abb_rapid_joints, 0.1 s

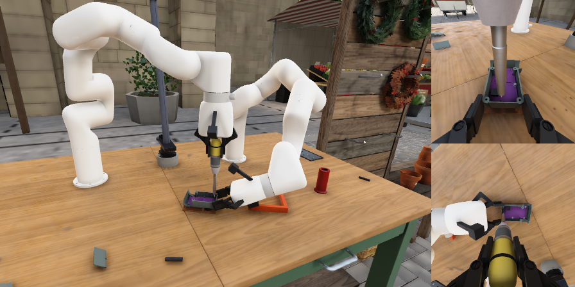R joints 29 13 19 104 -4 64 80, 424 58 218, 0 1 -100, -50 -86 -1, 31. L joints -35 51 47 118 31 57 -136, 432 77 38, -46 -79 -40, -87 50 0, 61. Camera 1054 -230 480, -86 39 -33, 41 91 3
T_ROB_R: MoveAbsJ [29.5,12.7,18.8,103.6,-3.9,64.0,79.7], vmax, fine, tool0;
T_ROB_R: g_MoveTo 31.4;
T_ROB_L: MoveAbsJ [-34.7,50.9,46.6,118.2,30.5,57.1,-135.8], vmax, fine, tool0;
T_ROB_L: g_MoveTo 61.0;

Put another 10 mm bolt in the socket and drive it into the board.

T_ROB_R: MoveAbsJ [29.5,12.7,18.8,103.5,-3.9,64.1,79.7], vmax, fine, tool0;
T_ROB_R: g_MoveTo 0.0;
T_ROB_L: MoveAbsJ [-35.0,54.1,46.1,117.1,30.7,58.8,-137.1], vmax, fine, tool0;
T_ROB_L: g_MoveTo 51.7;
